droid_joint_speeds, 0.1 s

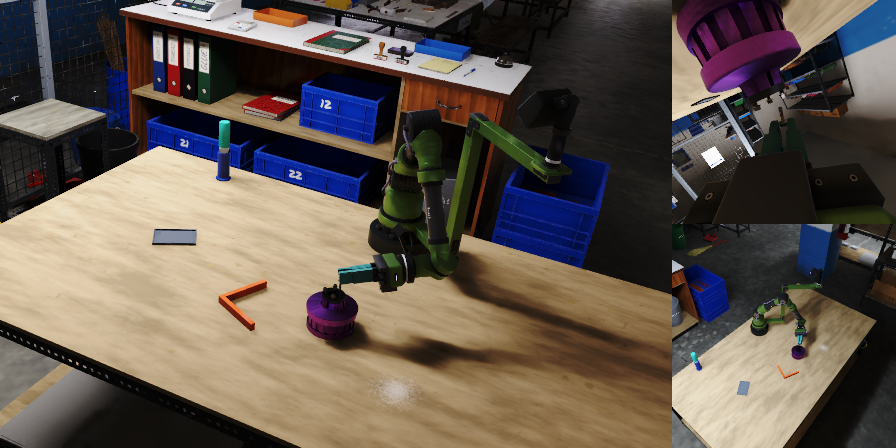R joints -62 40 16 114 -127 109 -48, 306 319 138, 96 -23 -17, 27 93 24, 11. Camera 853 1462 948, -36 -80 -47, -93 36 10

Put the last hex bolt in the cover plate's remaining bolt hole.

[0.05, 0.14, 0.09, 0.02, -0.13, 0.16, 0.03, 0.92]
